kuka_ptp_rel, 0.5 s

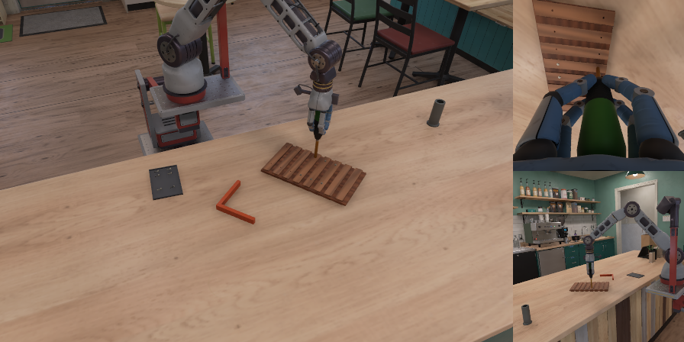R joints -32 35 93 2 51 -103, 806 323 148, 0 3 -100, -68 73 3, 7, tips 20 -10 145, 18 13 146, -18 12 145, -18 -11 145. Torso joints 355. Base. Camera 1757 -284 928, -70 28 -66, 38 93 0

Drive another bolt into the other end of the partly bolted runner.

PTP_REL {A1 -0.01, A2 0.05, A3 0.00, A4 0.00, A5 -0.05, A6 0.00}
GRIP(0.0)
SET_index({index_x 0.0, index_y 0.9, index_z 0.8})
